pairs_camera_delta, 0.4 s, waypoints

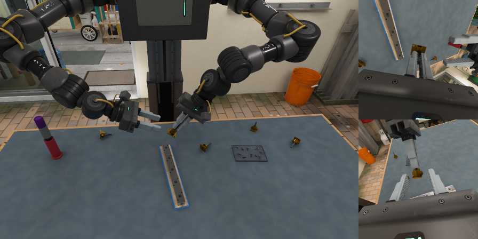R -78 12 753, 90 27 34, 10 64 -77, 46. L -5 24 782, -57 66 49, -82 -50 -27, 7. Camera 777, 1 -77 -64

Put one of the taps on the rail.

R: position x=-50 y=-9 z=-14 rotation rx=+0.0 ry=+0.1 rz=-0.3 | L: position x=-15 y=+31 z=+55 rotation rx=-12.1 ry=+28.6 rz=+4.4 grip=-7
